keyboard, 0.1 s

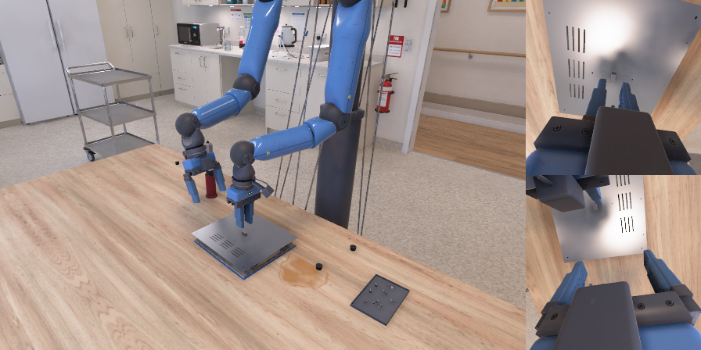R -171 546 987, 26 93 -24, -69 1 -72, 94. L -58 608 921, -1 100 -1, 72 1 69, 24. Base. Camera 694, 0 44 90, 100 0 0

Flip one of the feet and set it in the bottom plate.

R> a17 f3 w13 e3 x40
